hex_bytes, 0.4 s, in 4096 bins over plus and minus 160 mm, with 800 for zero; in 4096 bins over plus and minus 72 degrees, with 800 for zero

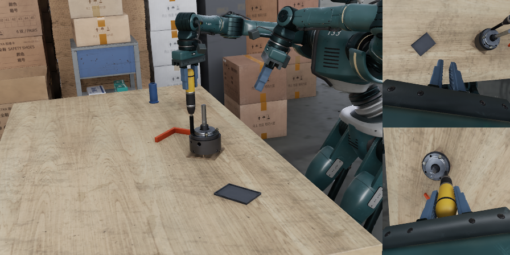R -27 406 1628, -1 100 0, -72 -1 -70, 31. L 179 367 1414, -44 90 1, 2 0 100, 14. Base. Camera 660, -2 32 95, 100 6 0

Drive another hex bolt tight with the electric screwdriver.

800800800800800800DC7800800800800800800DFC800800800
